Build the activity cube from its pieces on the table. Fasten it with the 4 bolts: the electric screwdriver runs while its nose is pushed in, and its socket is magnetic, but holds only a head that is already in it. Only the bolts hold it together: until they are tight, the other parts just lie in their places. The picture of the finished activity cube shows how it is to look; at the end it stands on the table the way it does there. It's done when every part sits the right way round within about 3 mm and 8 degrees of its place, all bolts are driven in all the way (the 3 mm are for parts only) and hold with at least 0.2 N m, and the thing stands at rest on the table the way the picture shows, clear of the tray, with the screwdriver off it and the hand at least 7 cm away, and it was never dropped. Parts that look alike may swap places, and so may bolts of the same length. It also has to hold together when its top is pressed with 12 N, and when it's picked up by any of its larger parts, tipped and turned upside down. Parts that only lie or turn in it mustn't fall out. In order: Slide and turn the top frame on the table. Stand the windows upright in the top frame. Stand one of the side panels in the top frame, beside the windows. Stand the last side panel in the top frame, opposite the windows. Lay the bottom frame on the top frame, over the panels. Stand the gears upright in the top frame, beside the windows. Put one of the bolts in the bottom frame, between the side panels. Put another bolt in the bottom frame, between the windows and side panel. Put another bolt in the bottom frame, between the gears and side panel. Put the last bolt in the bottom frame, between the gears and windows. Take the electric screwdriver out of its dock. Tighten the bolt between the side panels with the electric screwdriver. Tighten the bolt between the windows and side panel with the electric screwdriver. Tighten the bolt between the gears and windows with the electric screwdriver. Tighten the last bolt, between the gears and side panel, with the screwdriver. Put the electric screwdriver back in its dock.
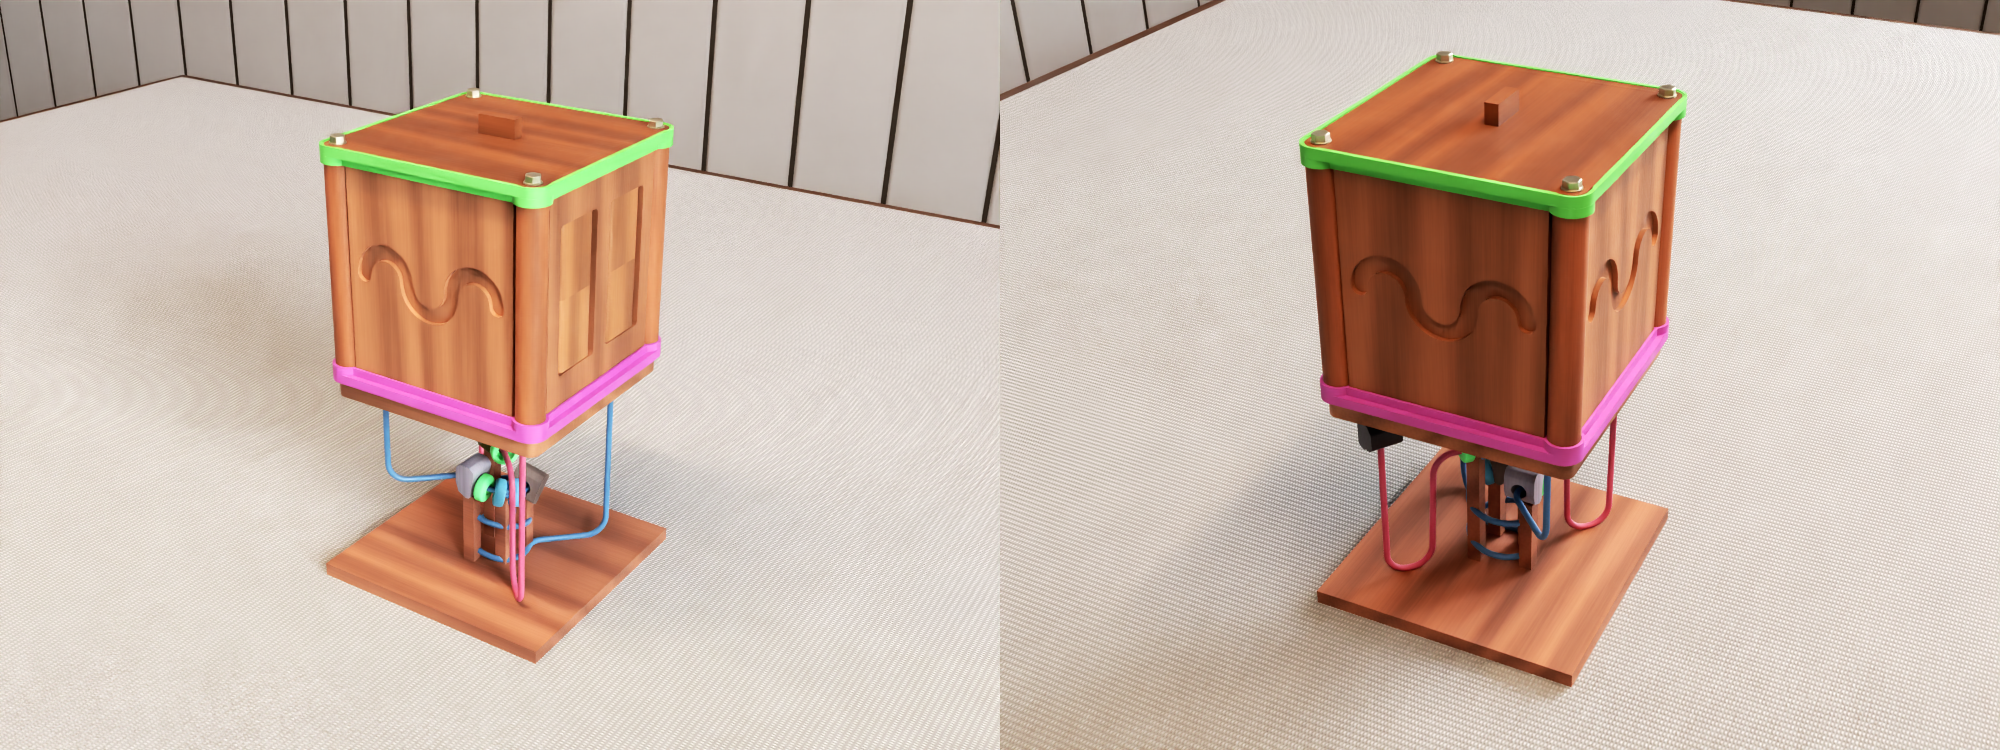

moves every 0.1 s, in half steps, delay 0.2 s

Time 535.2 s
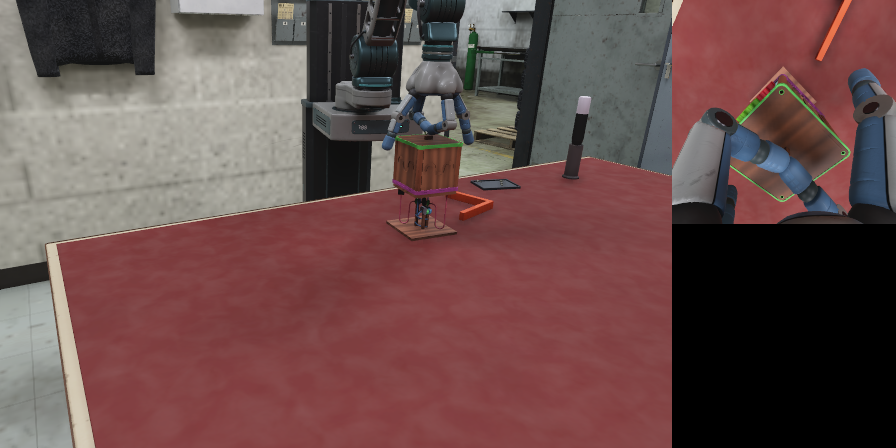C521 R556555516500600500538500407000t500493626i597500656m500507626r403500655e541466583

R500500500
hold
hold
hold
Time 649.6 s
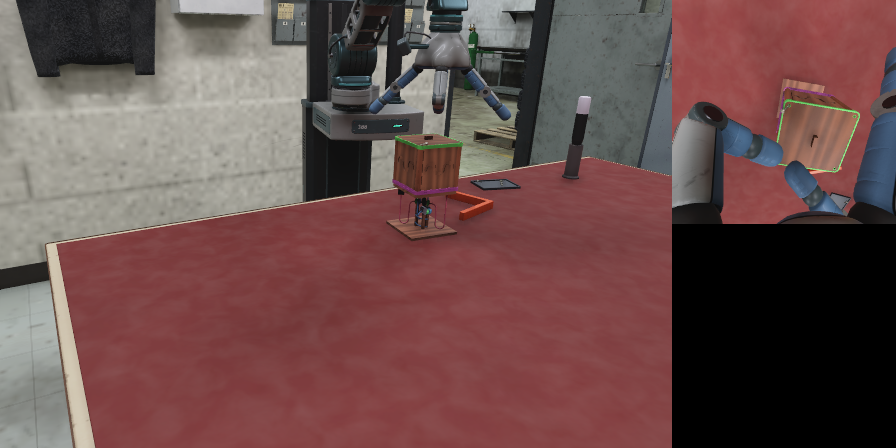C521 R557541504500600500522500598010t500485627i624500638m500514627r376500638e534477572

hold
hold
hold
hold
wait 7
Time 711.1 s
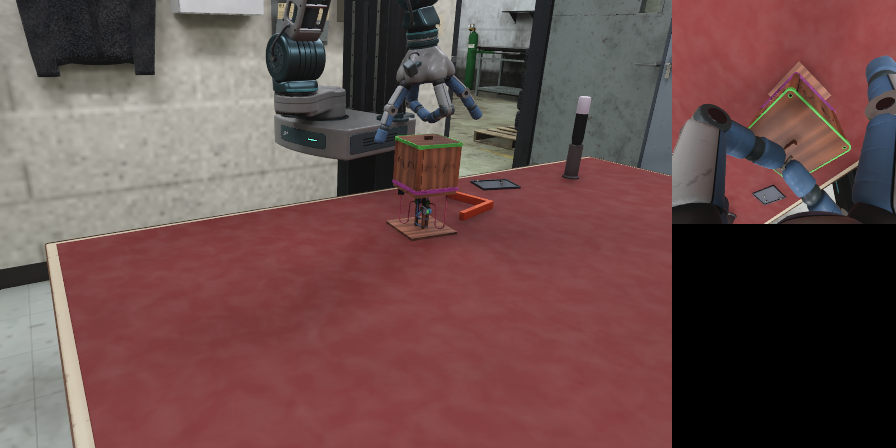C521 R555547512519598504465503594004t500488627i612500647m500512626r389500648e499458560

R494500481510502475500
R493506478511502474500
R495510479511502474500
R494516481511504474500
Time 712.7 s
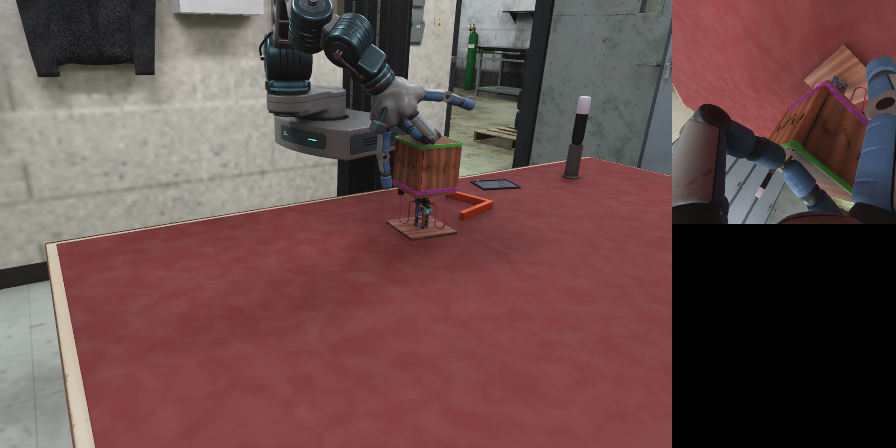C521 R553554502564574520470500595004t500488627i612500647m500512626r389500648e486471539

hold
hold
hold
hold
hold
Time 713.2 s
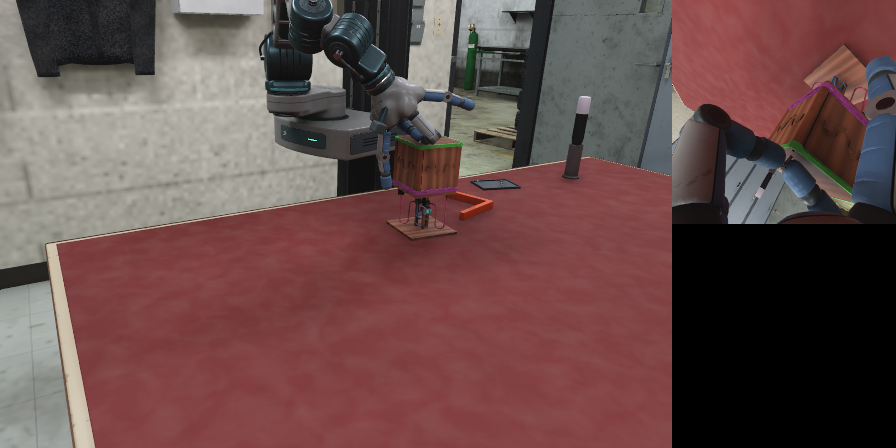C521 R553555502564574520470500595004t500488627i612500647m500512626r389500648e486471539

hold
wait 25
R502500501502500494500
R502502501505500482500
R500502500507502476500
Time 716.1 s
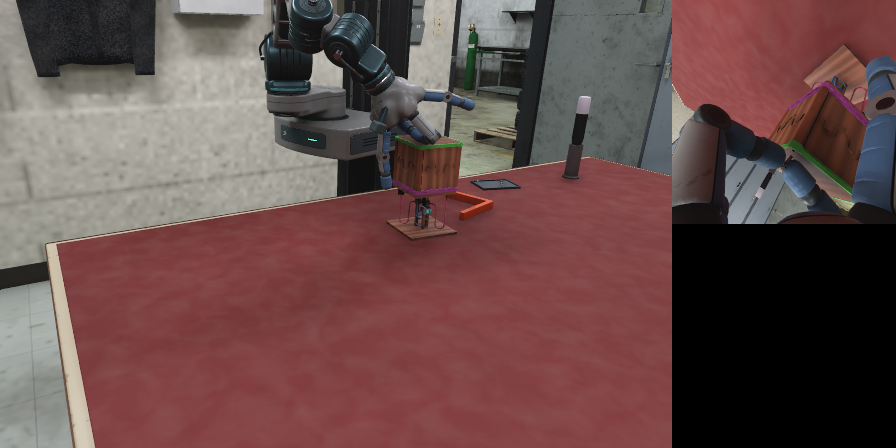C521 R553555502564574520470500595004t500488627i612500647m500512626r389500648e486471539

R502502501507502483500
R503502502
R503504502
R502502501
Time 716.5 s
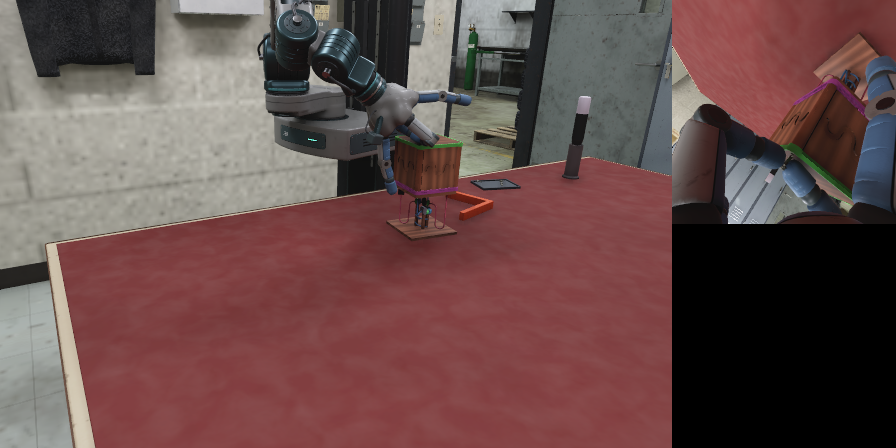C521 R554555502573565523471500596004t500488627i612500647m500512626r389500648e483475535

R502502501
hold
R503504502
hold
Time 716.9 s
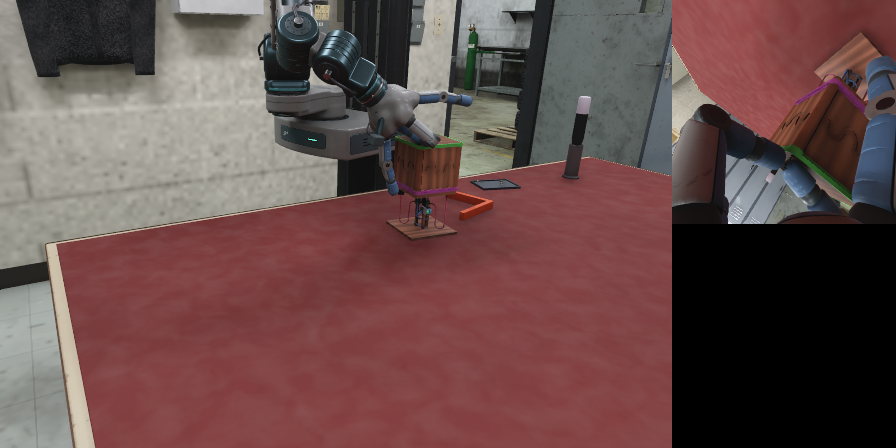C521 R554555503573564523471499596004t500489626i612500647m500512626r389500648e483475534

Rm500499500
hold
hold
hold
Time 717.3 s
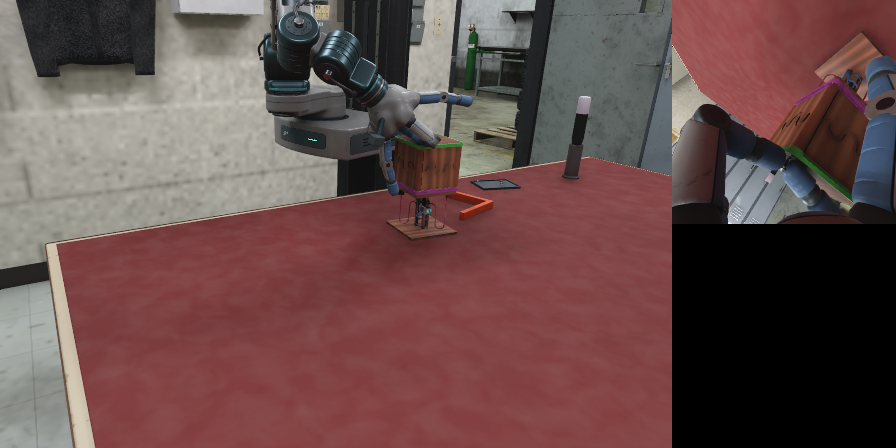C521 R554555503573564523471500596004t500489626i612500647m500512626r389500648e483475534

Re495510504
hold
R499502502500500500500
hold
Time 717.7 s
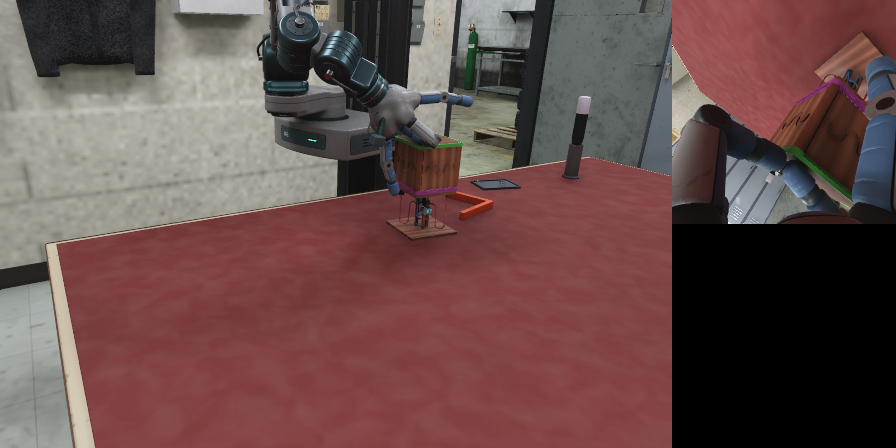C521 R555555503573564523471500596002t500489625i612500647m500511626r389500648e483476535

hold
hold
hold
hold
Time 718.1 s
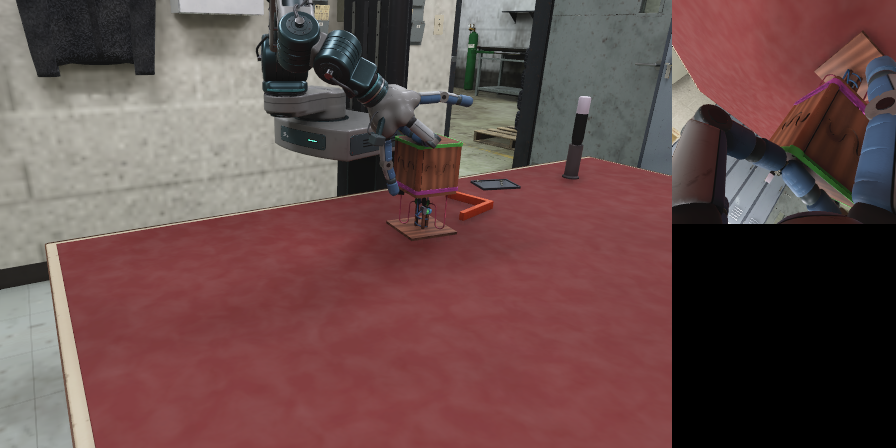C521 R555555503573565523471500596002t500489625i612500647m500511626r389500648e483476535

hold
hold
hold
hold
hold
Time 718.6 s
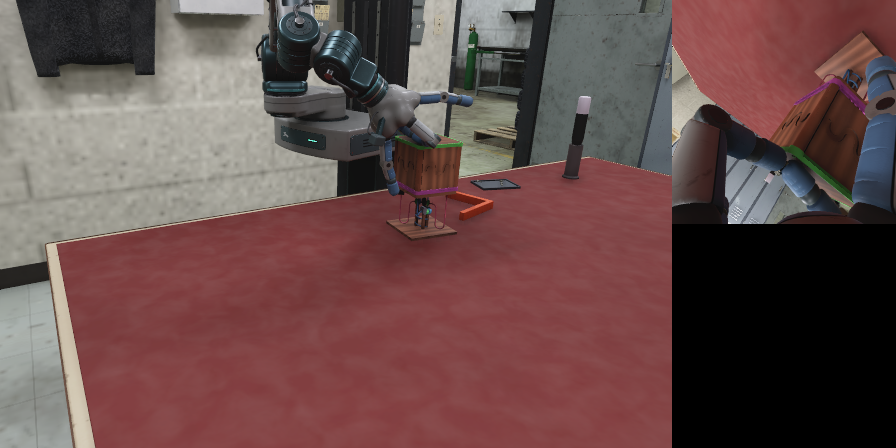C521 R555555503573565523471500596002t500489625i612500647m500511626r389500648e483476535

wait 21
R500500500
R500498500
R500496500499500502500
R497494500498500506500m500499500
R496496499496500512500
R497498498494500515500
R497498498494500515500r499500500
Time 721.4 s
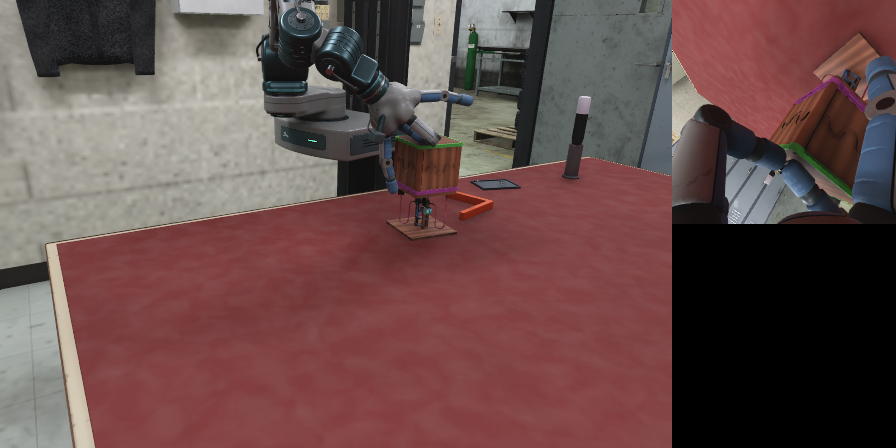C521 R554555503571567522471500596002t500489626i612500647m500510626r389500648e483475536

R497498498496500512500t500500501i501500500
Ri502500499r497500499
R500500500i503500498m500500501r497500498
Ri504500497r496500497
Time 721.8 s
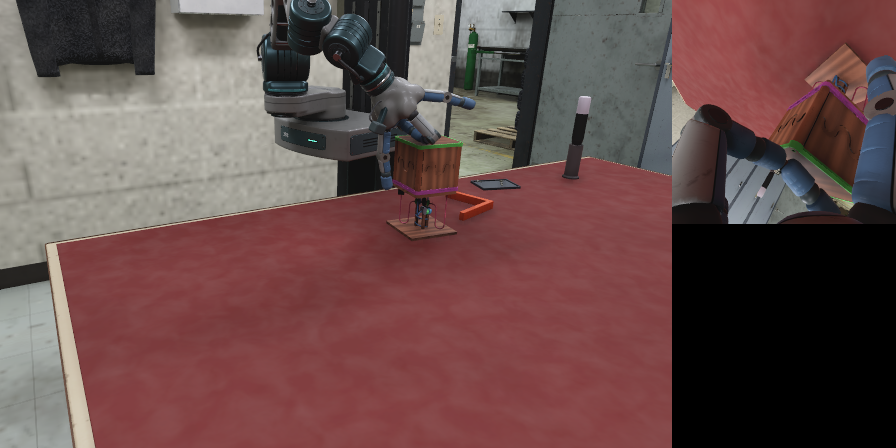C521 R553554502565574520471500596002t500489626i612500647m500510626r388500648e485472539

Ri504500497r495500496
Ri504500497m500501500r494500495
Ri504500497
hold
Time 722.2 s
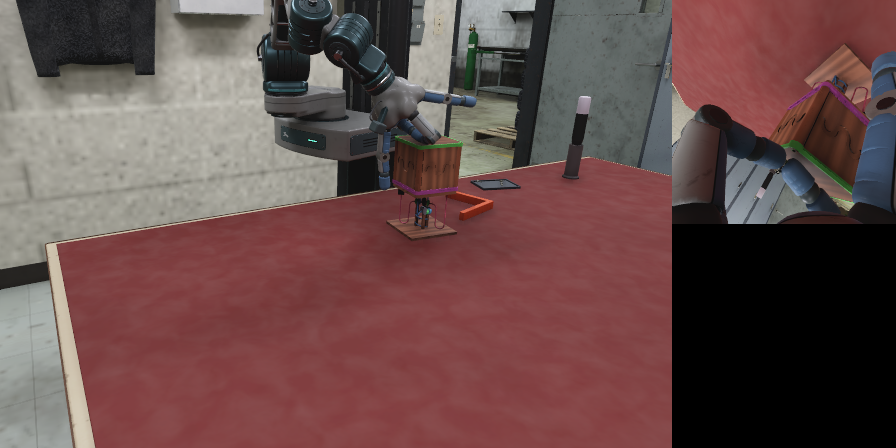C521 R553555502564574520471500596002t500489627i616500644m500510627r383500644e485472539

Rt500499500i506500495r496500496
hold
hold
hold
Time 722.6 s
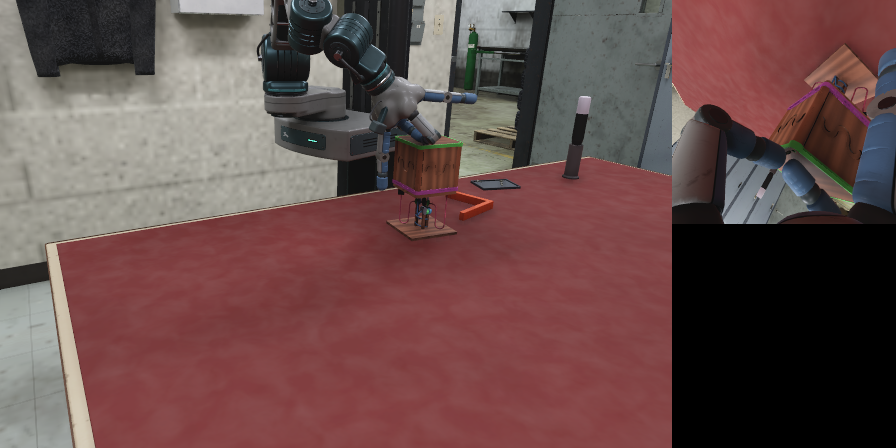C521 R553555502564574520471500596003t500489627i621500640m500511627r378500640e485472539

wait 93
R500498500
R500500500
hold
hold
hold
hold
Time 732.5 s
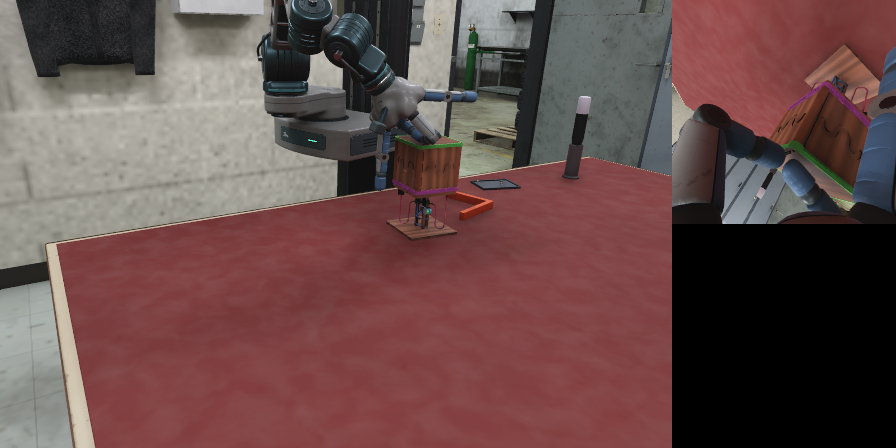C521 R553555502564574520471500596004t500488627i624500638m500511627r376500638e485472539

Rt500498500m500503500
R500496500
R500494500
R500492500
R500490500
R500484500
R499482502
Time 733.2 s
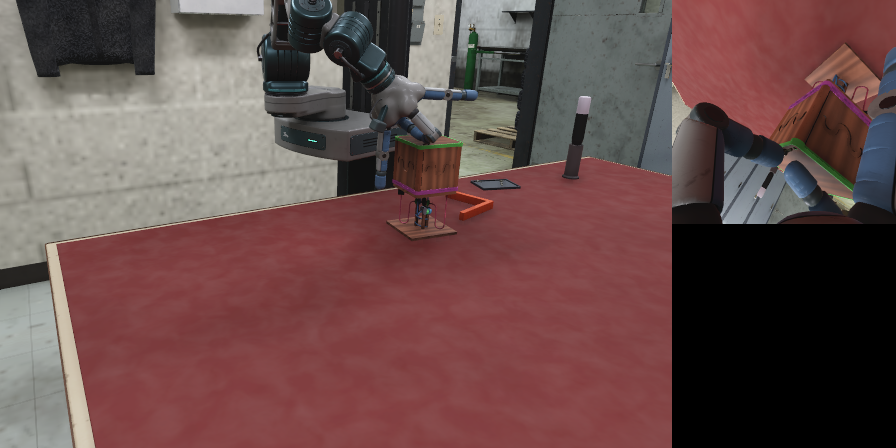C521 R553554502564574520471500596009t500486627i624500638m500514627r376500638e485472539

R499484502
R500488500
hold
hold
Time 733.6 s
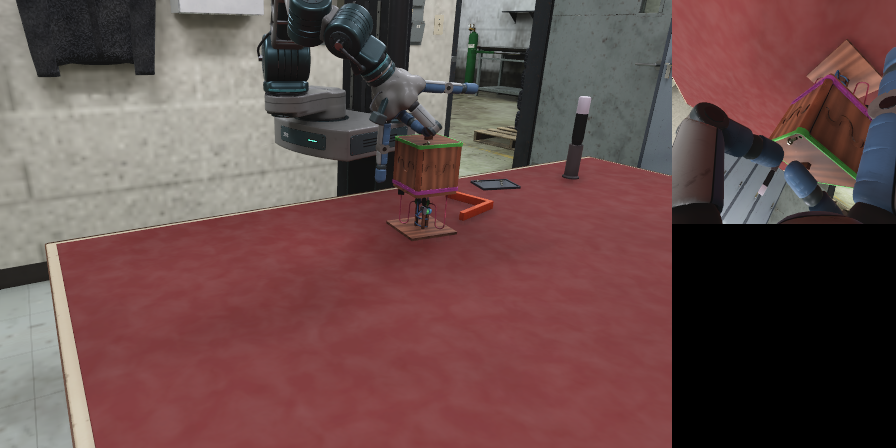C521 R553551502564574520471500596009t500486627i624500638m500514627r376500638e485471540

hold
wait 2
R500498500499500502500
R499494502498500506500
R500490503495500514500m500499500
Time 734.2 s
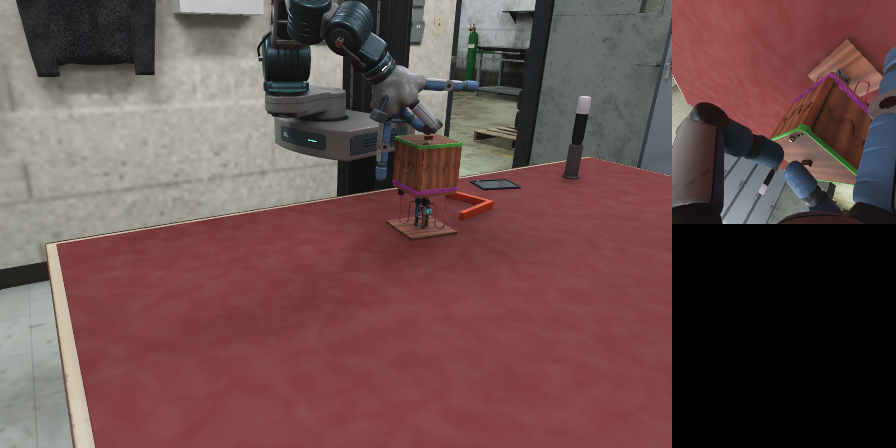C521 R553550502564574520471500596009t500486627i624500638m500514627r376500638e485471540

R504486505492500526500t500502499i497500502m500497498r501500501
R505484506489500534500t500503498i494500505m500495497r505500504
R507486505487500540500t500500501i499500501m500500501r504500503
R505492506486500544500t500499501i503500497r498500498
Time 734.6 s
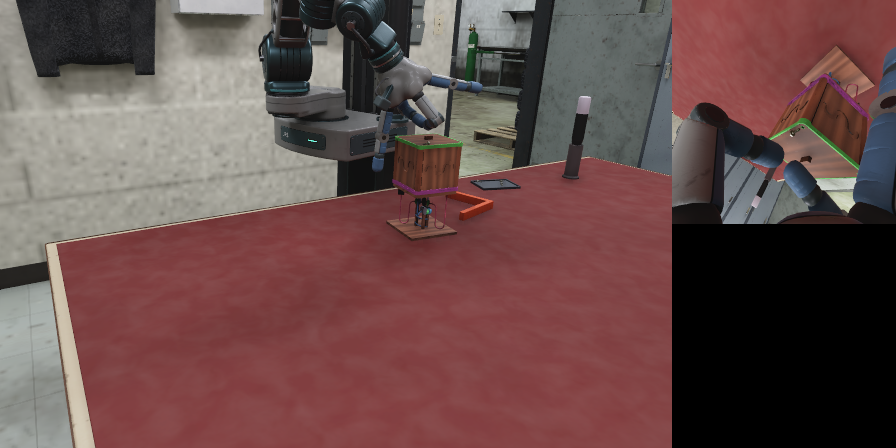C521 R553547503553583516471500596006t500487627i622500640m500512626r377500639e487467544

R507498507485500546500
R506502509485500546500
R506508509484500543500i501500499
R507512507486500537500
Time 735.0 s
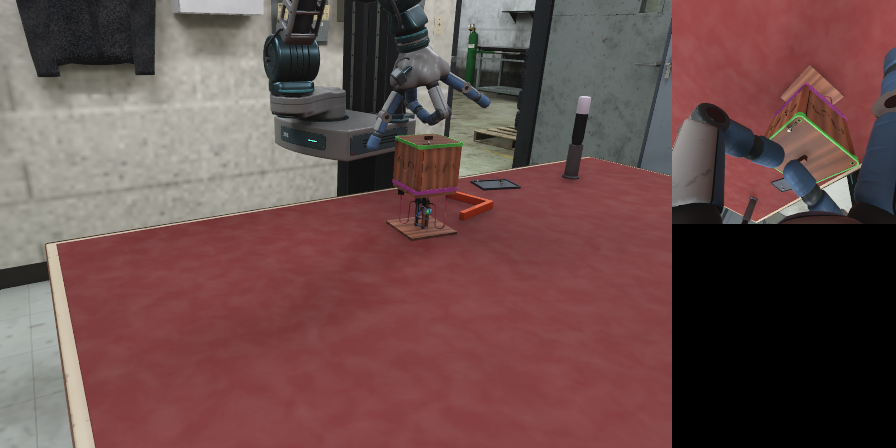C521 R554547504525596508471500596007t500487627i623500638m500513627r377500639e495463552

R505512506490500527500
R502508504495498518500
R500504503496498509500
hold
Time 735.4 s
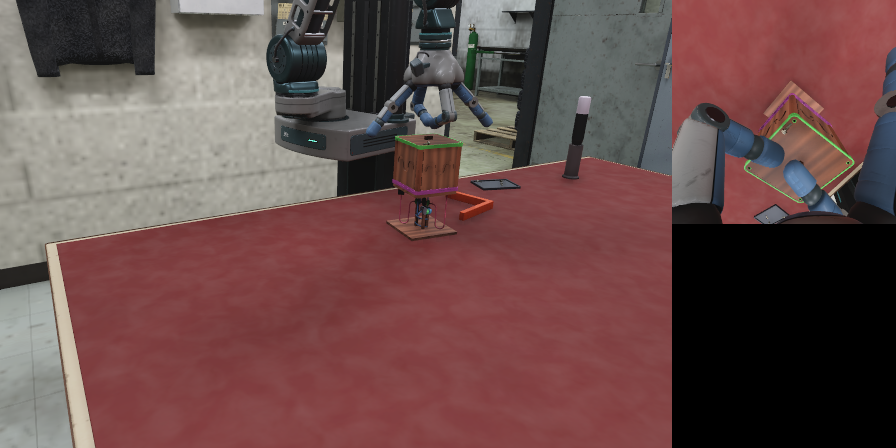C521 R554549505503600501471500596007t500487627i624500638m500513627r376500638e505462555

hold
hold
hold
hold
hold
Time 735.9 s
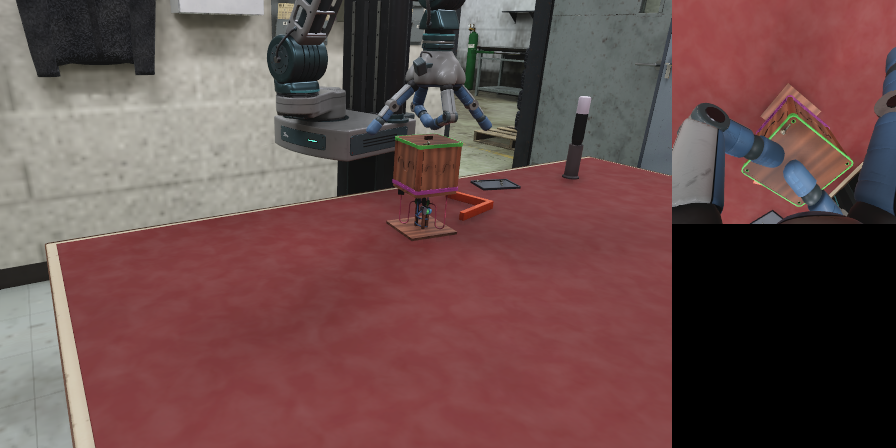C521 R554549505500600500470500596007t500487627i624500638m500513627r376500638e507462556

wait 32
R500496500
R498492499
R498490499500498500500t500501499i499500501m500498498r501500501
R498492496500496500500t500503498i497500503m500496497r506500505
R498498496500494500500t500504497i495500505m500494495r507500506
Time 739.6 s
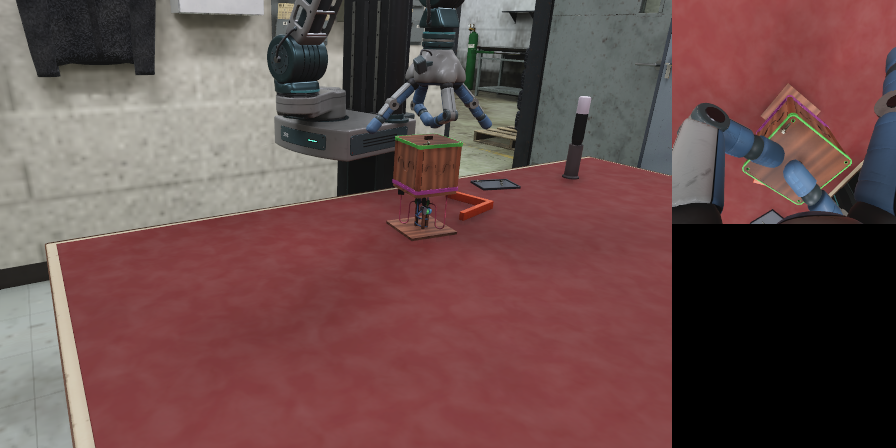C521 R554549505500600500470500596007t500487627i624500638m500513627r376500638e507462556

R497504498i493500505r507500506
R498508499500496500500t500499502i503500498m500502503r496500496
R498510499
hold
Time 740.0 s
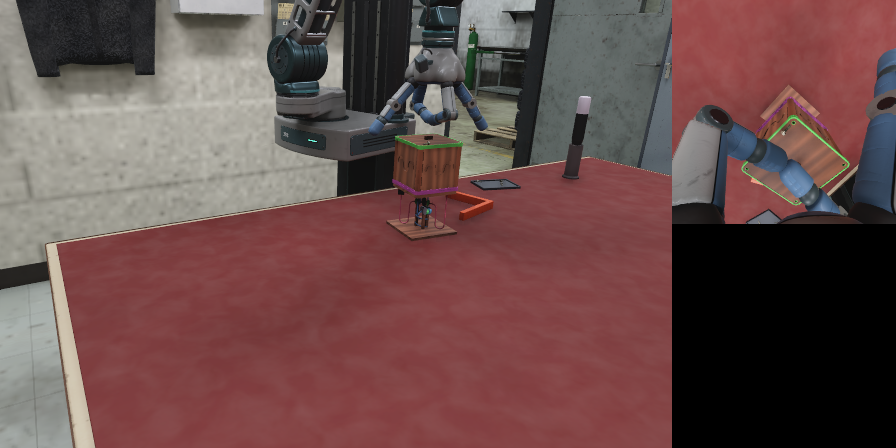C521 R553548504500600500467500594000t500490625i619500642m500508623r382500643e506462556

Rt500499501
R500500500r499500500
hold
hold
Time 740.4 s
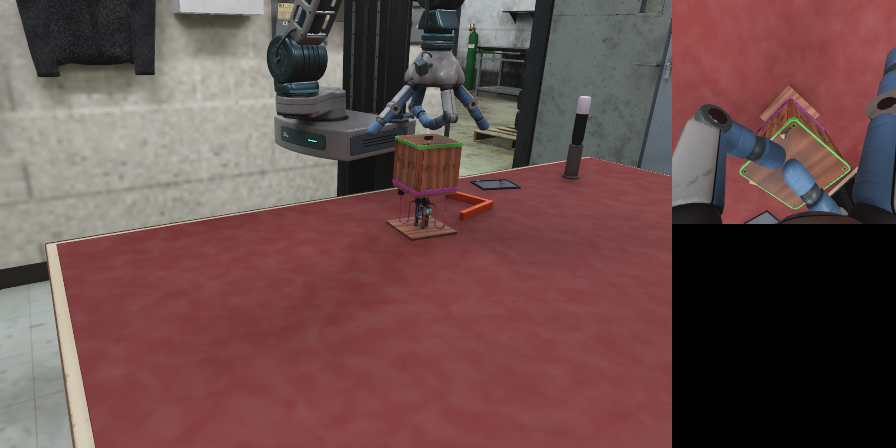C521 R553549504500600500466500594004t500489627i624500638m500511627r376500638e507463556

hold
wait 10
R497506498
R495512497
R491522491
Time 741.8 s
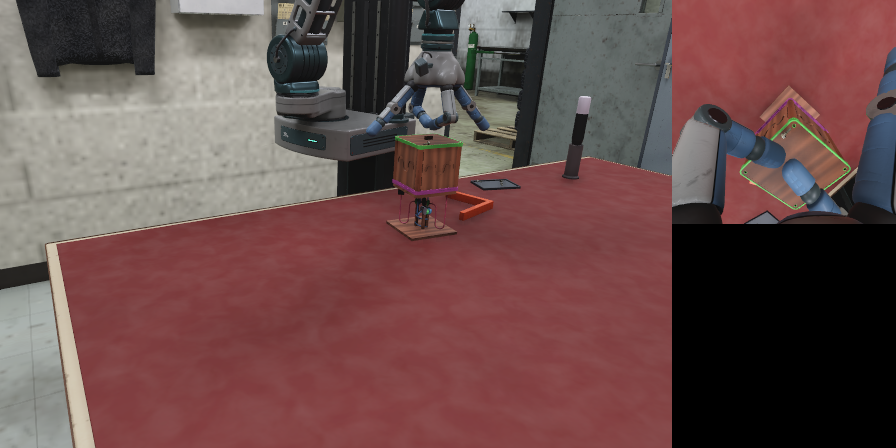C521 R553550504500600500466500594004t500488627i624500638m500511628r376500638e507463555

R490528490
R491526491
R495520494
R497512498
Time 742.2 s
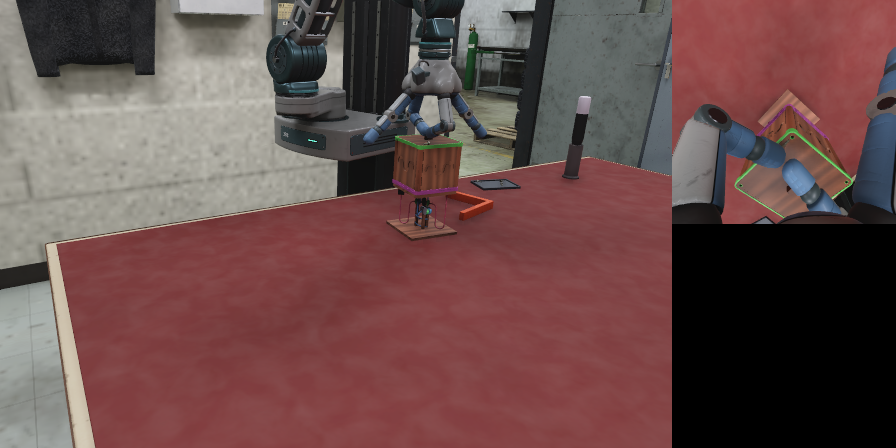C521 R552554502500600500466500594004t500488628i624500638m500511628r376500638e507464554

R498508499
hold
hold
hold
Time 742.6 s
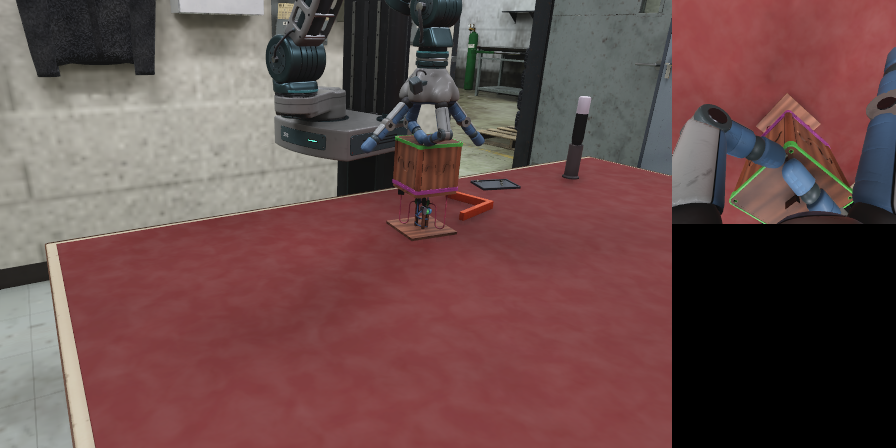C521 R551557502500600500466500594004t500488628i624500638m500511628r376500638e507465553

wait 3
R500500503
R503500507
R504500508
R506500509m500501500
R506500509
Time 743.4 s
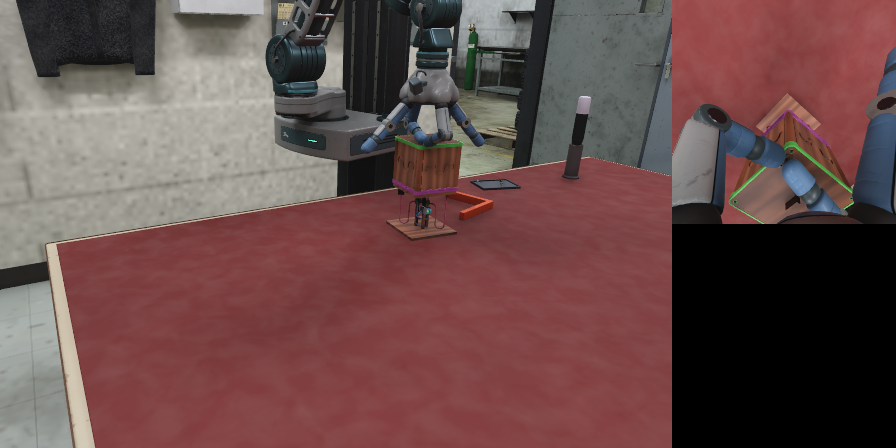C521 R551557502500600500466500594004t500488628i624500638m500511627r376500638e507464553

R505500511t500501499
R503500510
R503500507m500501502
hold
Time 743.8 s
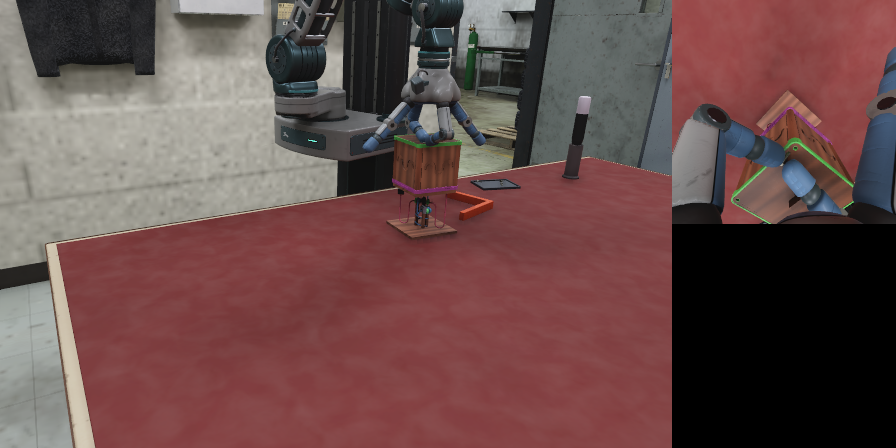C521 R552557504500600500466501594004t500488628i624500638m500511626r376500638e507464554

hold
hold
hold
Rt500499499m500502500
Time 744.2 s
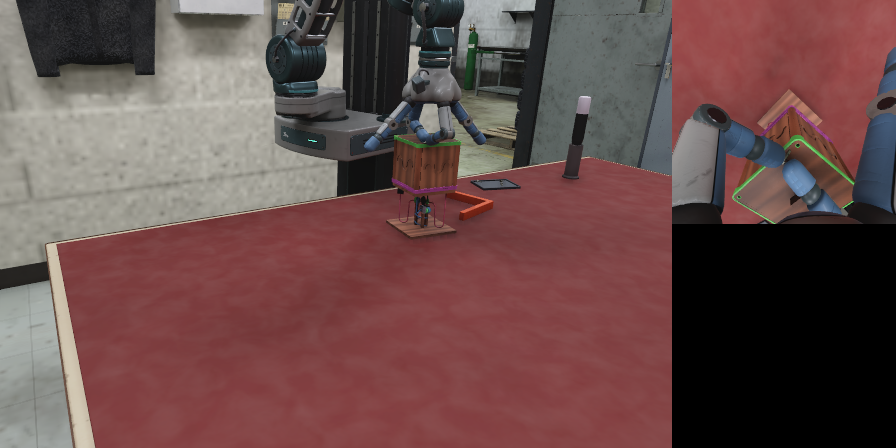C521 R553557504500600500466500594005t500488628i624500638m500512627r376500638e507464554

hold
Rt500498500m500502500
R500500500t500499501
hold
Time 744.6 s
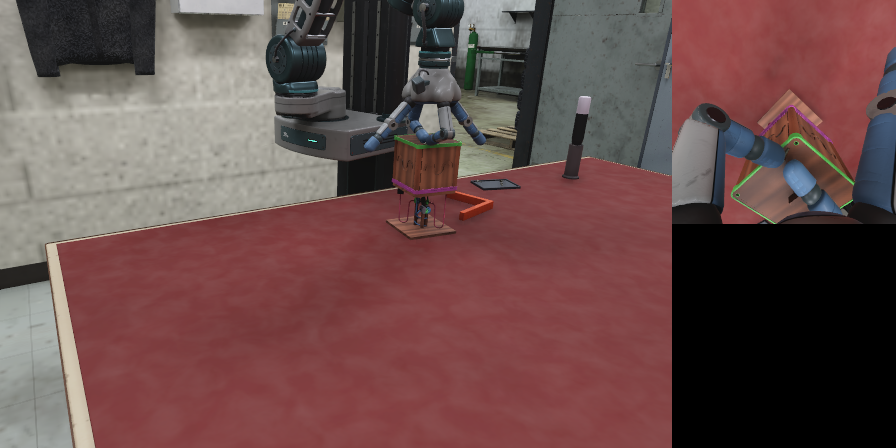C521 R553557505500600500466500594006t500487627i624500638m500513628r376500638e507464554

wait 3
R500498500
R500494500
R500490500
R500488500
R500488500
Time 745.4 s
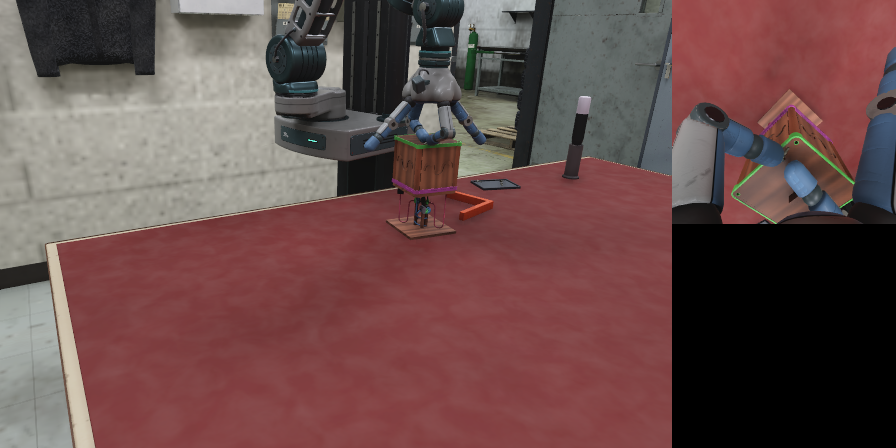C521 R553557505500600500466500594009t500486628i624500638m500514628r376500638e507464554

R500490500
hold
hold
hold
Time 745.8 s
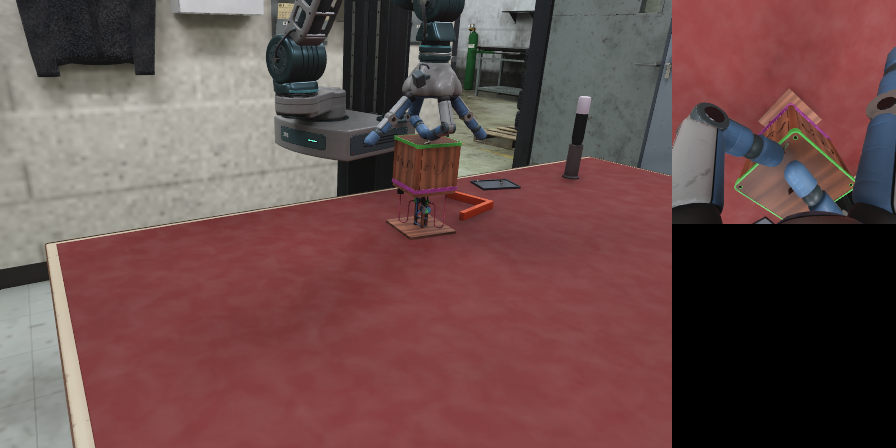C521 R553554505500600500466500594009t500486628i624500638m500514628r376500638e507463555

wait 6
R500492500500506500500
R502482501500514500500t500499500m500501500
R505466503500526500500
R511456505500536500500
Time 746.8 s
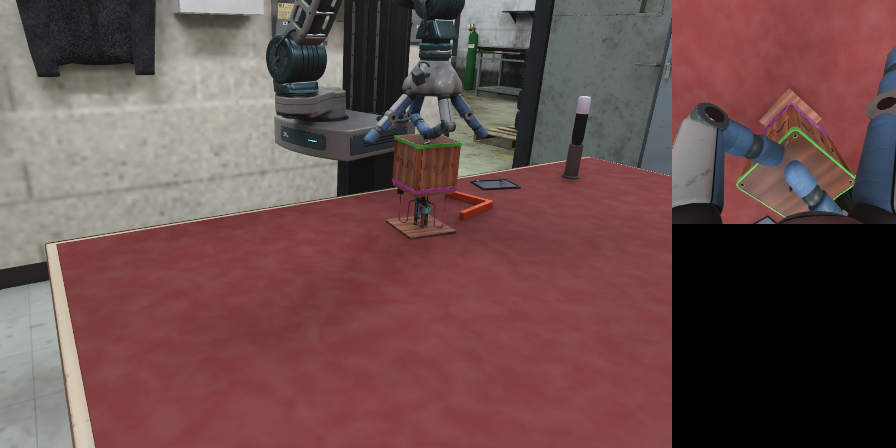C521 R553554504500600500468500595009t500486628i624500638m500514628r376500638e507463555

R517454504500544500500
R519458504500546500500
R522468503502548501500
R521480505502548501500
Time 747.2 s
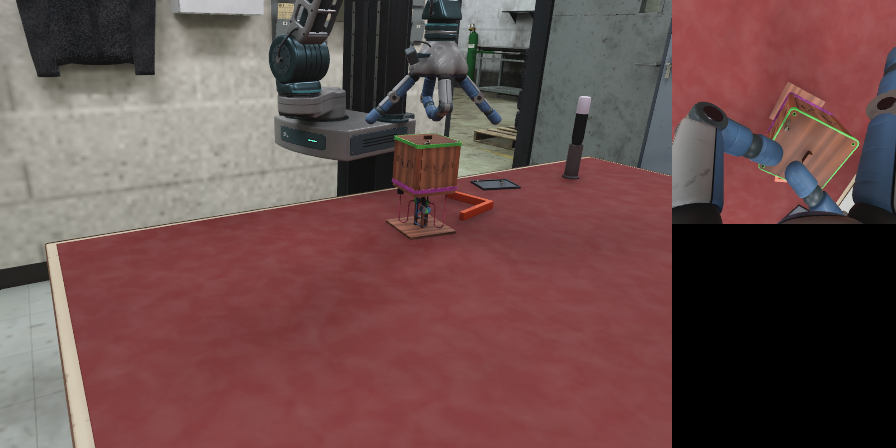C521 R555545505500600499492501600010t500485628i624500638m500515628r376500638e507461557

R518494503500546500500
R515502503500540500500
R509504501500530500500
R506506502500518500500
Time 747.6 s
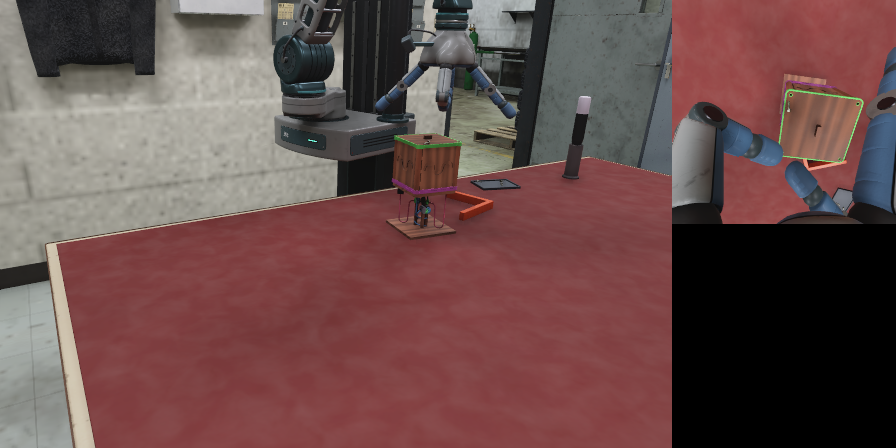C521 R560541506500600499531500595010t500485628i624500638m500515628r376500638e510461557

R502504501500508500500
hold
hold
hold
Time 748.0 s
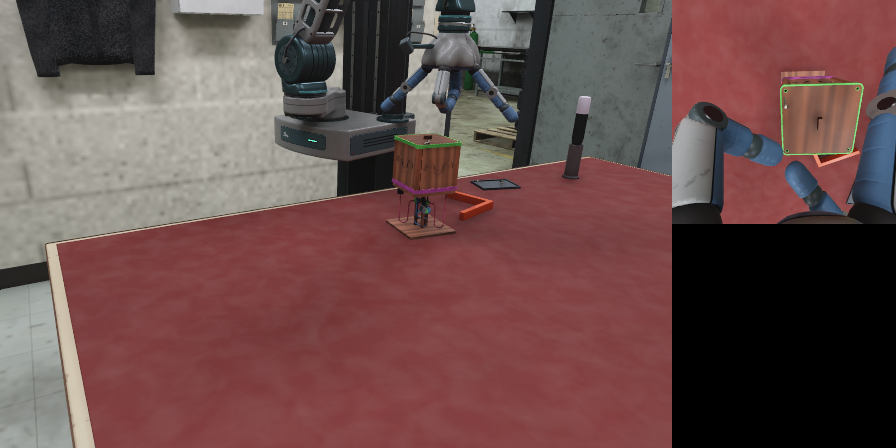C521 R561542506500600500543500590010t500485628i624500638m500515628r376500638e511461557

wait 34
R499498502500498500500
R497496500500492500500
R496494499500482500500t500501499m500499499
R493492500500470500500t500503497i498500502m500495496r501500501
R490494500500460500500t500506495i495500504m500491492r504500504
